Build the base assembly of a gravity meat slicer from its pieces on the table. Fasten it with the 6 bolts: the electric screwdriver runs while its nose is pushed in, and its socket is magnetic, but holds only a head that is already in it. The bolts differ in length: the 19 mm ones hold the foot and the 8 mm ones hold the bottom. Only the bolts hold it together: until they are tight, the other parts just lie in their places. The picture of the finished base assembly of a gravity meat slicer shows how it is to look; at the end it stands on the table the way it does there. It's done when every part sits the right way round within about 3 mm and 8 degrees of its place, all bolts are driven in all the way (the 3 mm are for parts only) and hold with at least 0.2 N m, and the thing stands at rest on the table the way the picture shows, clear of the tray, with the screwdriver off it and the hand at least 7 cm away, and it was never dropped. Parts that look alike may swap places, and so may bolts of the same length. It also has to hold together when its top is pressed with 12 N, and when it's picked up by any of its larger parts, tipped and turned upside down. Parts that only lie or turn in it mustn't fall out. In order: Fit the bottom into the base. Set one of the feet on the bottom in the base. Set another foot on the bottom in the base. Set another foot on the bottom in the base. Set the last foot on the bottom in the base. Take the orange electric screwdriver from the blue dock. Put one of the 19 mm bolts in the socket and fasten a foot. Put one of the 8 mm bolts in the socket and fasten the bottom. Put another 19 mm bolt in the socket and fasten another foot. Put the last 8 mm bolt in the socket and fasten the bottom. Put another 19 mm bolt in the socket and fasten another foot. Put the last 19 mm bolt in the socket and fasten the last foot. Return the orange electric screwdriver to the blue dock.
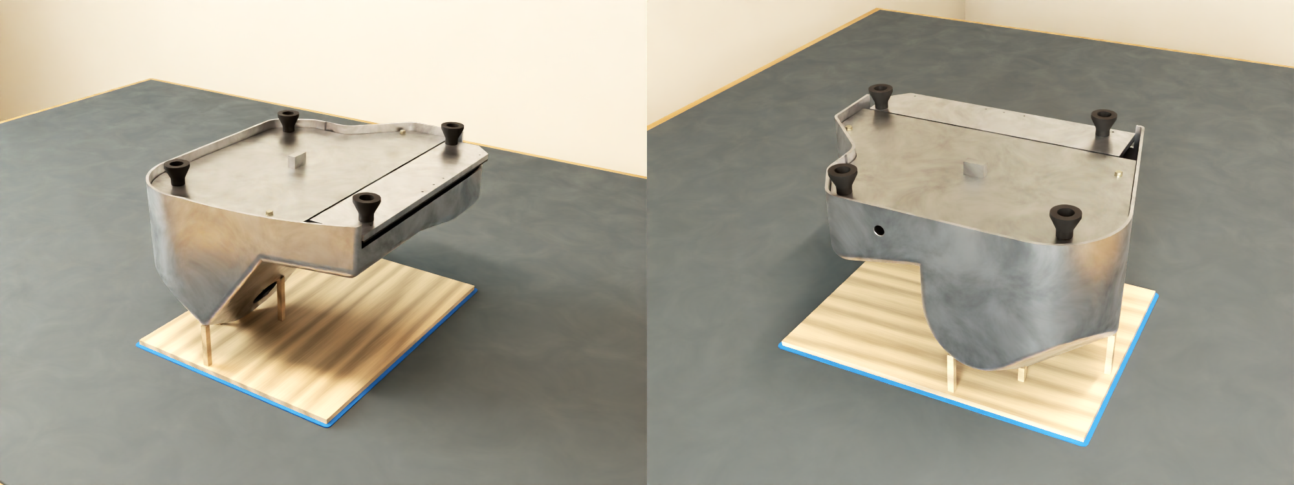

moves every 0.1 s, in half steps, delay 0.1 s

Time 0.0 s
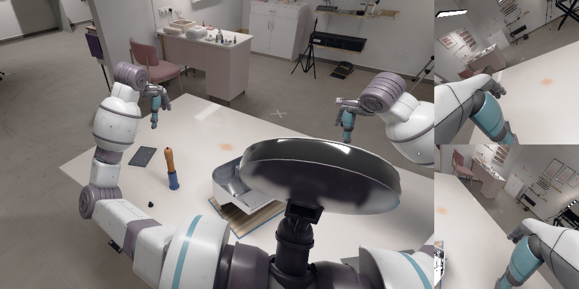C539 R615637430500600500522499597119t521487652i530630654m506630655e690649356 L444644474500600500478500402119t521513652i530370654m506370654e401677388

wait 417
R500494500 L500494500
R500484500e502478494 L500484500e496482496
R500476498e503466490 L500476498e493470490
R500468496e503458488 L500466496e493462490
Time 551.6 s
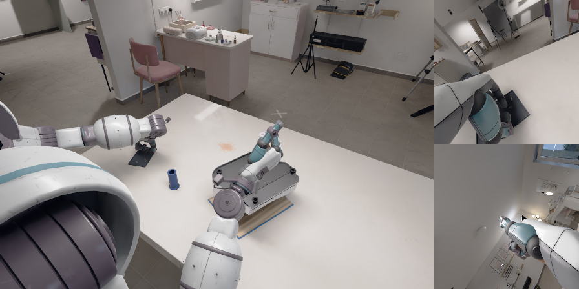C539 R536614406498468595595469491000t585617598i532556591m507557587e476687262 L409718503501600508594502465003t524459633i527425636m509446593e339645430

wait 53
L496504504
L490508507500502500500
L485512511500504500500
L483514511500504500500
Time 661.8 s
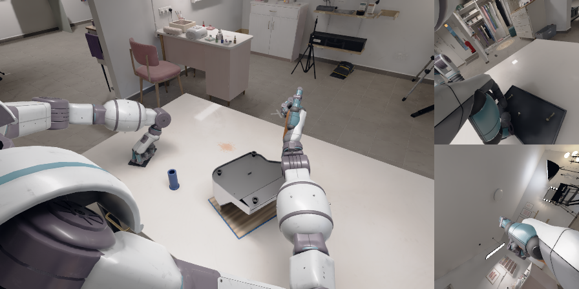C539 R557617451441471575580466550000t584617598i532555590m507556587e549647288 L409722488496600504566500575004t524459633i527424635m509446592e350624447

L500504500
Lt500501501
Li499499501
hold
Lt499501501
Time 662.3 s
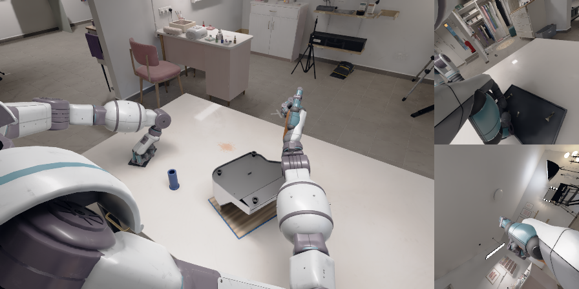C539 R557617451441471575580466550000t584617598i532555590m507556587e549647288 L409723488496600504566499576004t524459633i527424635m509446592e350624447

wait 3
Lt500499501i500501501
Lt500495500i501504500
hold
Lt500496500i501505500
Lt500497500i500504501
Lt500497500i500504501
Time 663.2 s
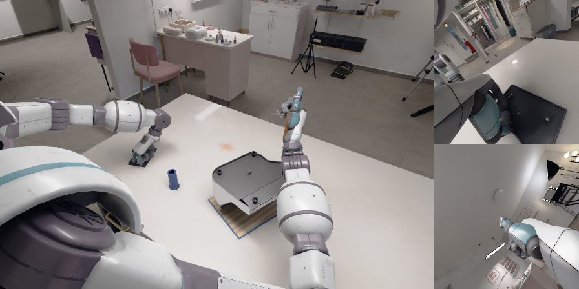C539 R557617451441471575580466550000t584617598i532555590m507556587e549647288 L409723488496600504566500576000t525455633i528429635m509446592e350624447

Lt500497500i500504500
Lt499496500i500504500
Lt500499500i500500501
Lt500499499i500502499
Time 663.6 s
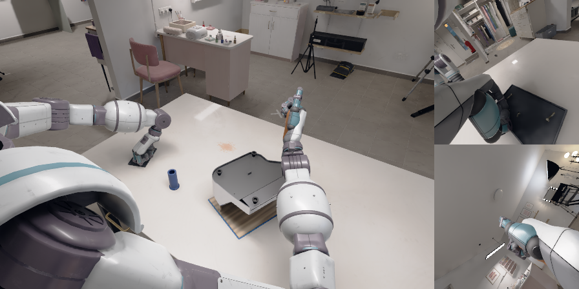C539 R557617451441471575580466550000t584617598i532555590m507556587e549647288 L409723488496600504566500576000t524451633i528433635m509446592e350624447

Lt501498498i501503498m500500497
Lm500501496
hold
Lm500500496
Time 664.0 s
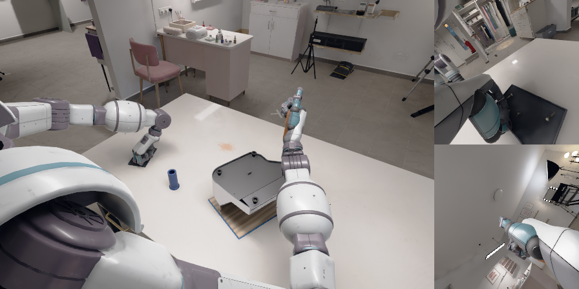C539 R557617451441471575580466550000t584617598i532555590m507556587e549647288 L409723488496600504566500575000t524450632i528434635m509446590e350624447

hold
L500500500m500500497
L500496500m500499497
L498494500t500498500
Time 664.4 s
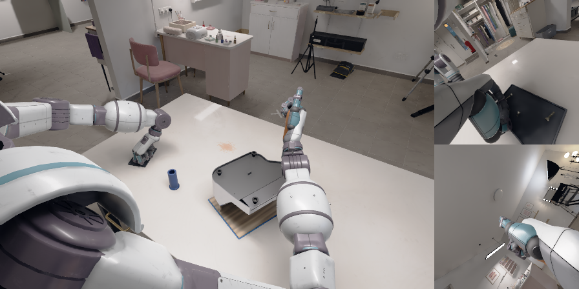C539 R557617451441471575580466550000t584617598i532555590m507556587e549647288 L409723488496600504566500575000t524450632i528434634m509446586e350624447

L498490500
L500486500i500502499
L500482500
L500482500e494486504
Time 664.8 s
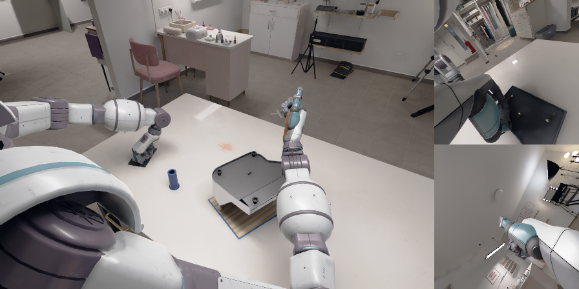C539 R557617451441471575580466550000t584617598i532555590m507556587e549647288 L409721488496600504566499575000t524450633i528434635m509445584e349623448

L500484498498500500500
L500488500i500503499
L498494500
hold
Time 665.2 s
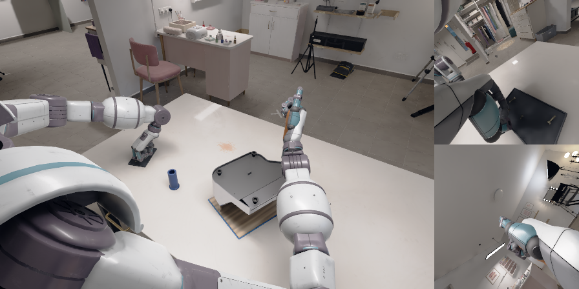C539 R557617451441471575580466550000t584617598i532555590m507556587e549647288 L409717488496600504566500575000t524450633i528434635m509445584e348621448

hold
hold
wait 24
Lt501498499
hold
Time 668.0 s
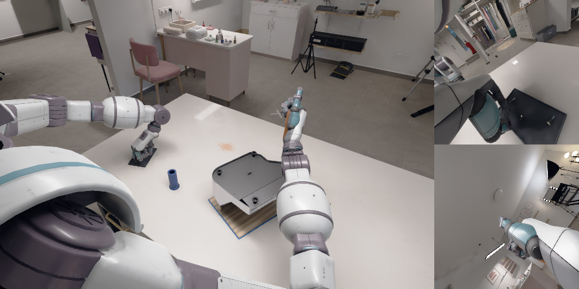C539 R557617451441471575580466550000t584617598i532555590m507556587e549647288 L409717488496600503566500575000t524450633i528435635m509445584e348621448

hold
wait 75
R498498498500500498500 L500498500
R492494495502500498500 L500496500
R483490491504498498500 L502492500500498500500
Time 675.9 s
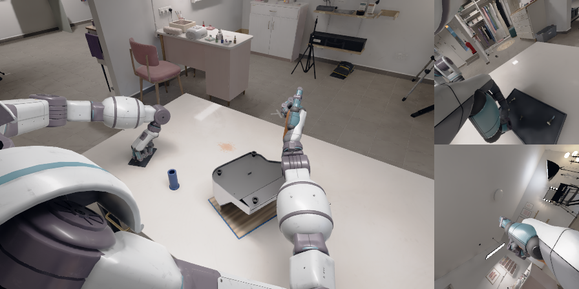C539 R557617451441471575580466550000t584617598i532555590m507556587e549647288 L409717488496600503566500575000t524450633i528435635m509445584e348621448

R471486486506498498500 L504488498498492500500
R459480481510496497500 L506484496496484502500e506488508
R444476473514496497500 L510484493494476504500e513482511
R434468468518494495500 L514480493494470504500
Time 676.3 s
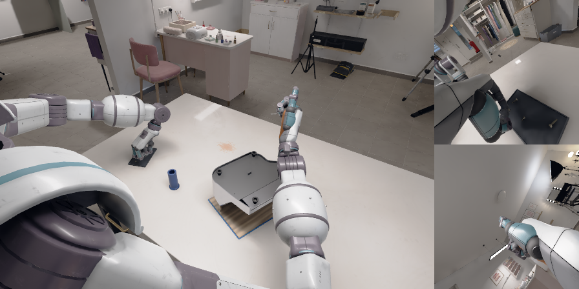C539 R551614448439468573579462549000t584617598i532555590m507556587e547650287 L410715488495600502561502579000t524450633i528435635m509445584e349620449

R423464461522492495500e479520489 L515476491490462507500
R415458457524492497500 L515474491488456507500
R411460457524494497500e471528492 L519476489489452509500
R411460457524494499500 L521480487487448509500
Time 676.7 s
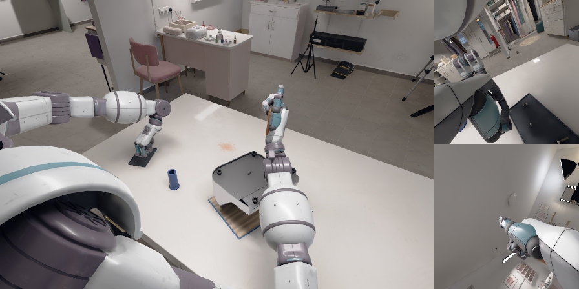C539 R535606439436459565576453546000t584617598i532555590m507556587e541656284 L413709486491599494537509593000t524450633i528435635m509445584e352619450

R411458457522496501500 L525476488487448509500
R411460457522496501500 L525470488485450509500e502502500
R411460455522498503500 L527468484483450509500
R411458455520500503500 L531466484483450511500
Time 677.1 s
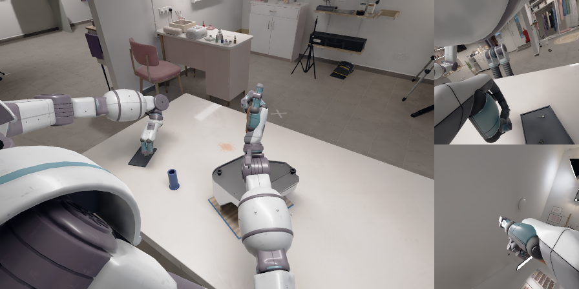C539 R516598430434449556575446539000t584617598i532555590m507556587e532664282 L418704482488597480498520598000t524450633i528435635m509445584e353621450

R409456456520500505500 L537464484483450511500
R409456456520500505500 L539460484481450509500
R409458458518502507500 L539456482479450509500
R409458456516504507500 L539456482479450511500e474500494
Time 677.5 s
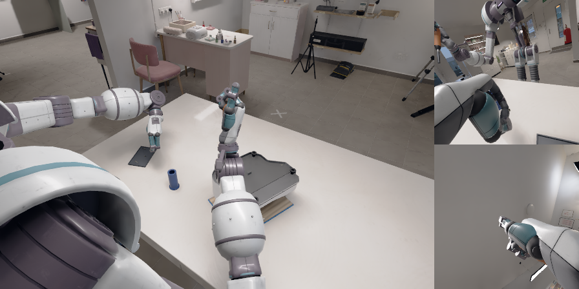C539 R497588419437439548577444530000t584617598i532555590m507556587e518674283 L426696478490592463461531587000t524450633i528435635m509445584e352622449

R407460456517506509500 L539456480479450511500
R409462456519508509500 L539454480479450509500
R415470461517508509500 L539458478479450509500t501497499i501504498m500500499
R424472467513508509500 L541458479479450509500m500500498
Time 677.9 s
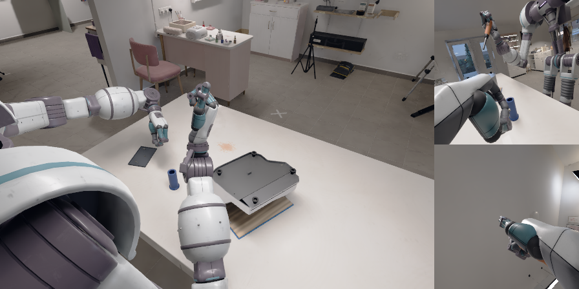C539 R478579410444429543583447519000t584617598i532555590m507556587e497683285 L436686473499585447430537561000t524450633i528435635m509445584e345623447

R436476472510508507500 L541456477479450509500t501496498i501505497m500500497
R448480477508506505500 L541456475479452509500m500499497
R463486482506502504500 L542452473479454513500
R475490488506502502500m501501495 L544450469477456515500m500499498
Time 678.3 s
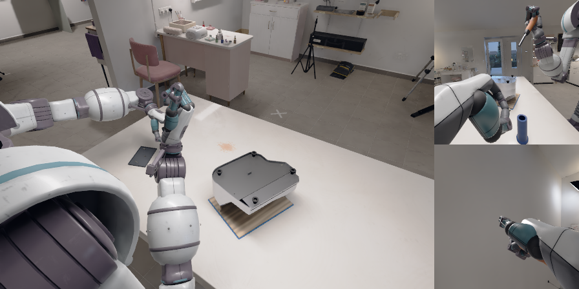C539 R464574403452423541587451510000t584617598i532555590m507556587e478688287 L445676468512576436411537526000t525450633i528435635m509445581e334622443

R490496495 L548448463477460519500
Ri501500495 L548446459477464521500
L548444459479472523500e478466507
L546446461479478521500
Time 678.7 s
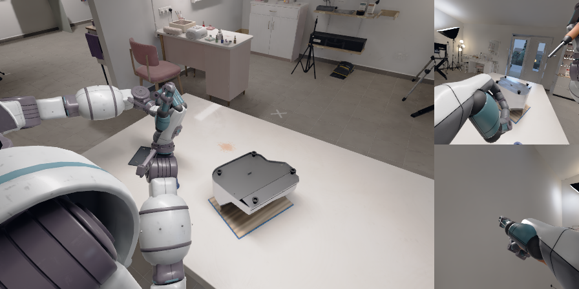C539 R461573401453421540588452508000t584617598i532555590m507556586e474689287 L455664461521567429403524494000t525450633i528435635m509444579e325618442

L540454465483482519500
L530464472487488517500
L521474481491492511500
L513482487492494506500
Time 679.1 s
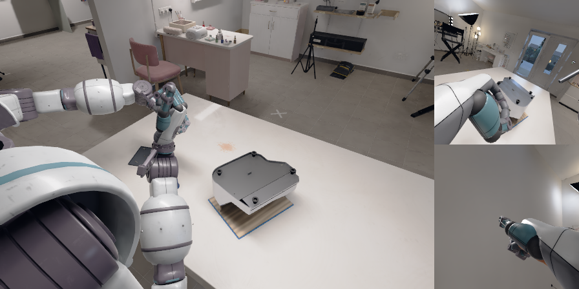C539 R461573401453421540587452508000t584617598i532555590m507556586e475689287 L464654453521560423402506479000t525450633i528435635m509444579e325612445

L506492494
L502496498
hold
R500498500502500500500
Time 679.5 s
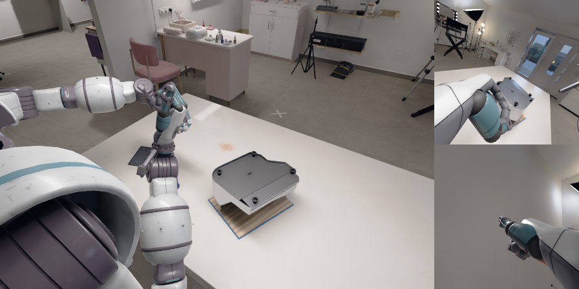C539 R461573401453421540587452508000t584617598i532555590m507556586e475689287 L466652452521558421403503476000t525450633i528435635m509444579e326611445

hold
hold
hold
hold
hold
hold
hold
hold
hold
hold
hold
hold
hold
hold
hold
hold
hold
hold
hold
hold
hold
hold
hold
hold
hold
hold
hold
hold
hold
hold
hold
hold
hold
hold
hold
Lt500496498
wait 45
R498500502 L500498498
R498504506 L500492492498498500500
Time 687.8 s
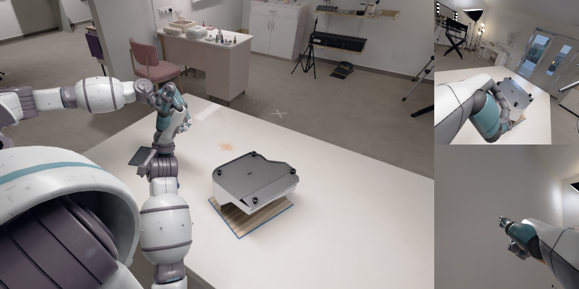C539 R461573401453421539588452508000t584617598i532555590m507556586e475689288 L466652452521558421403503476000t525450633i528435635m509444579e326611445

R499510512 L499486484
R497520520500502500500 L499480476498498498500e484486497
R498526526500502502500 L500474472498496496500
R498528528500502502500 L498472470496496496500
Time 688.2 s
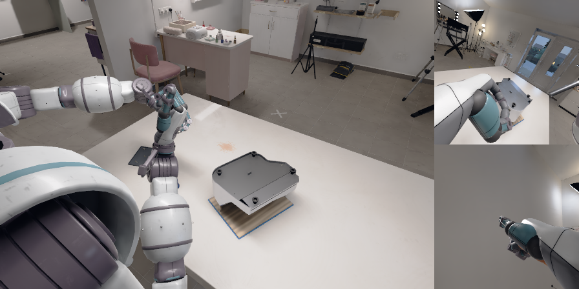C539 R461576404454421540588453507000t584617598i532555590m507556586e475688289 L466649448522557421403503475000t525450633i528435635m509444579e324610445

R498526526 L498472468496496496500
R499518520500502500500 L500474472
R501508512 L501476476498498498500
R500504506 L501480480498498498500
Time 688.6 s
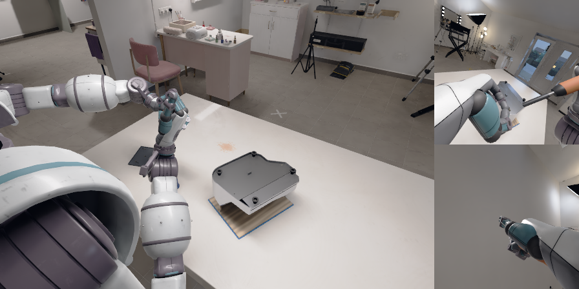C539 R460581409456420540589454506000t584617598i532555590m507556586e473688291 L466643442526555421404505472000t524450633i528435635m509444579e319608444

L499486486
L500490492
L500494496
hold
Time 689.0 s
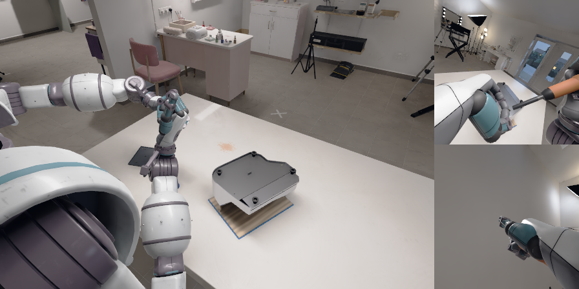C539 R460582410456420540589454506000t584617598i532555590m507556586e473688292 L466639439527554420404505471000t524450633i528435635m509444579e318607443

L500498500
hold
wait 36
L500500500500504498500
L502498498502510498500
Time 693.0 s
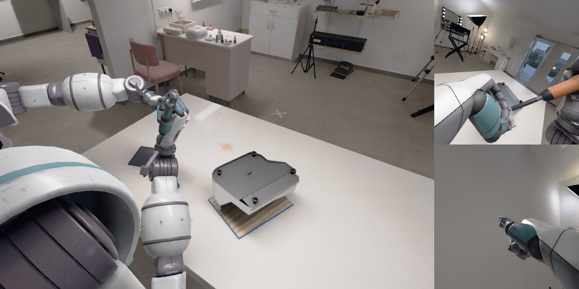C539 R460582410456420540589454506000t584617598i532555590m507556586e473688292 L466639438527554420404505471000t524450633i528435635m509444579e318606443

L502496496504510500500
L504494498
L502496496500502500500
L500498496
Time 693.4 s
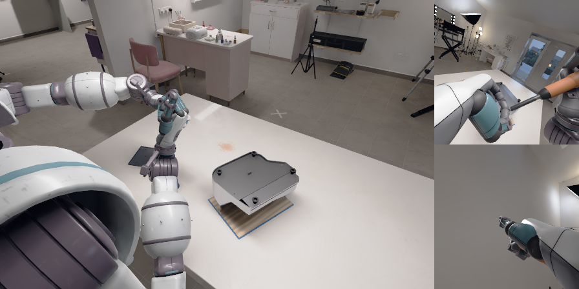C539 R461582410456420540589454506000t584617598i532555590m507556586e473688292 L466638438523555420403506477000t524450633i528435635m509444579e320607444

hold
L500498500
hold
L500498500
hold
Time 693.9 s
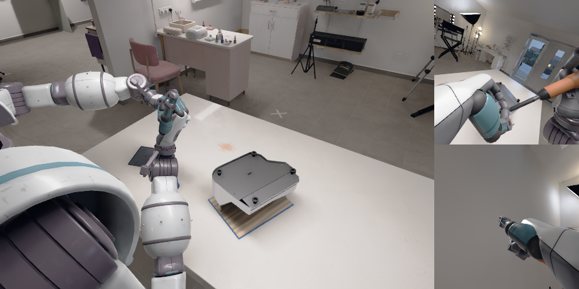C539 R460582410456420540589454506000t584617598i532555590m507556586e473688292 L466638438522555420403506477000t524450633i528435635m509444579e320607444

hold
L500498498
hold
L500498498
hold
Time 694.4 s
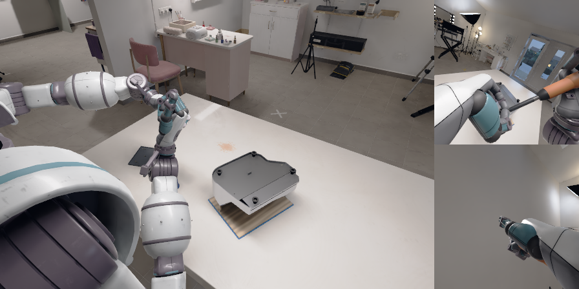C539 R460582410456420540589454506000t584617598i532555590m507556586e473688292 L466637437522555420403506477000t524450633i528435635m509444579e320607444

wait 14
Li500503498
Lt500498499
L500500500i500502499m500501502
L500502502m500501503
L500506504t500499499m500501504
L498508508i500501499m500501504
L498508508t500499500
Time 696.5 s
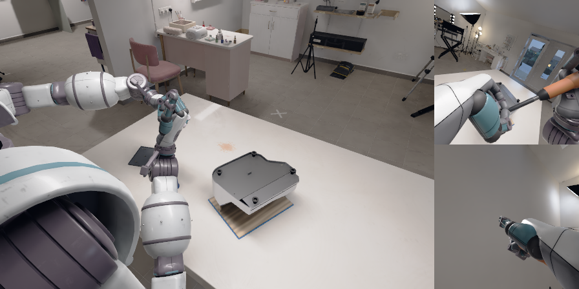C539 R461582410456420540589454506000t584617598i532555590m507555586e473688292 L466638438522555420403506477000t524451633i528435635m509445582e320607444

L498508506m500500503
hold
L500502500m500500502
L500500500
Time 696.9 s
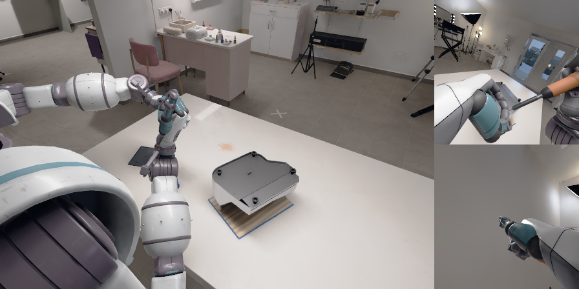C539 R460582410456420540589454506000t584617598i532555590m507555586e473688292 L466640439522555420403506477000t524451633i528435635m509445585e321608444

hold
Lm500500501
hold
hold
hold
hold
hold
hold
hold
hold
hold
hold
hold
hold
hold
hold
hold
hold
hold
hold
hold
hold
hold
hold
hold
Li500501500
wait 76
Lt501499499
Lt500499500
Lt500501500i500499500
hold
hold
Lt500502500i500497500m500500501
Lt500506500i499494500m500500503
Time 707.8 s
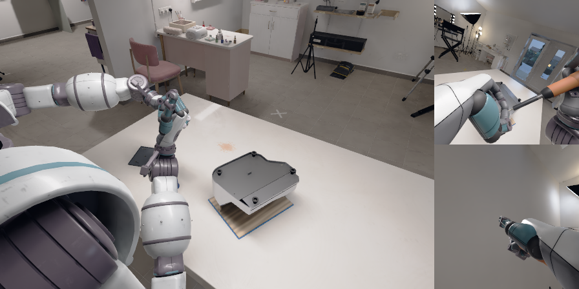C539 R460582410456420540589454506000t584617598i532555590m507555586e473688292 L466640439522555420403506477000t524452634i528434635m509446587e321608444

Lt500508500i499491500m500500504
Lt500505500m499500504
hold
hold
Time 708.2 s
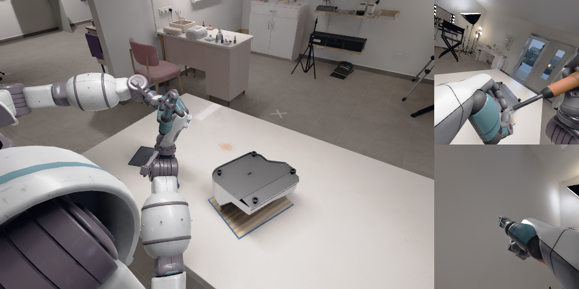C539 R460582410456420540589454506000t584617598i532555590m507555586e473688292 L466640439522555420403506477002t524458634i527426635m509446591e321608444

L498498504m500500501
L497490514
L494482526e500486506
L490474539
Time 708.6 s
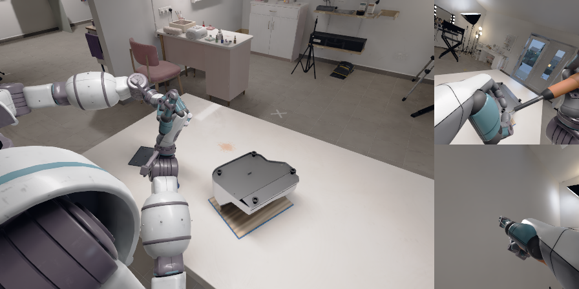C539 R460582410456420540589454506000t584617598i532555590m507555586e473688292 L466638441522555420403506477003t524459634i527424635m508446593e321608444

R504500502 L490478535
R514502503498498498500 L495486520502500500500
R528506506494496496500 L503502510506500502500
R541508510492494495500 L510512503510498503500
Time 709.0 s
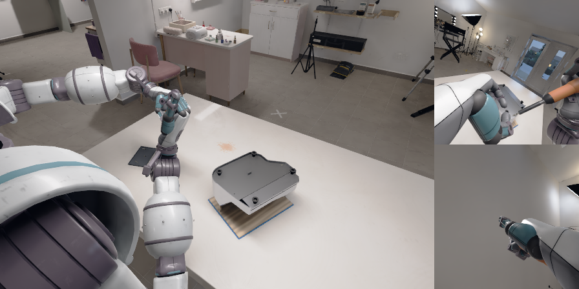C539 R462583411455421541588454507000t584617598i532555590m507555586e475688291 L464635447523556420403507477003t524459634i527424635m508446593e321605445

R557512515490494495500 L520522499514496507500
R571518518488492493500 L528528496521496511500
R585520521485490491500 L539536488527494512500
R598524524481488491500 L551542479533490514500
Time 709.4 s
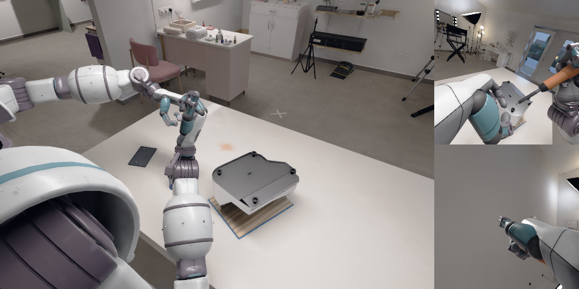C539 R475586414449426544585450516000t584617598i532555590m507555586e488686288 L469640447521567428403503475003t524459634i527424635m508446593e323604447

R604524526479490491500 L562546468537488518500
R602522524481490489500 L568542460541488517500e556474529
R600522524479492491500 L571538456541486517500
R598522524479494491500 L575534453539484518500
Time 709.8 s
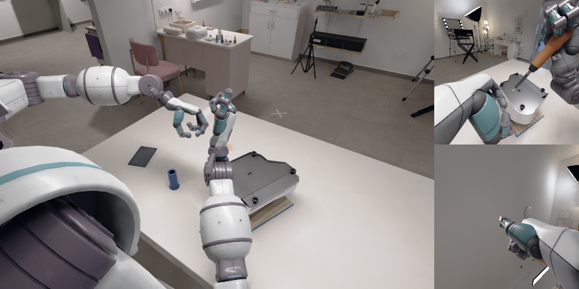C539 R497592420440437549580448531000t584617598i532555590m507555586e512677283 L482651441516585450405499468003t524459634i527424635m508446593e332601452

R596520526479496491500 L579534449539484520500
R600518526480498493500 L581532449541484519500
R602518526478500495500 L583532447541484519500
R600518526476502495500 L585534447541484519500e657520504
